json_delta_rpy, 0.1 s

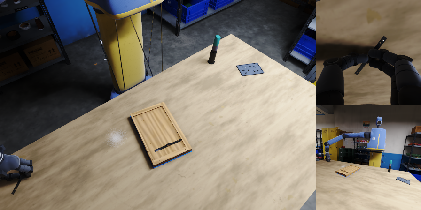R 498 -933 6, 0 0 -100, 27 96 0, 0, tips 0 -12 157, 15 9 158, -15 12 160. Base. Camera 1113 -638 954, -47 37 -80, 61 79 1

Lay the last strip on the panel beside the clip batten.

{"arm": {"position": {"x": 0.0, "y": -0.2, "z": 2.1}}}
